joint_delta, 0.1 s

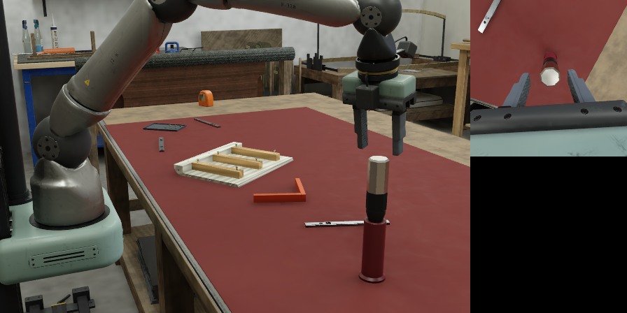R joints 35 36 -10 66 16 76 -72, 539 -383 252, 15 8 -98, 43 -90 0, 56. Torso joints 429. Base. Camera -19 -1146 496, 34 90 -28, 93 -36 -2

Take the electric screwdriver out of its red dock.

R500500500502500497499500
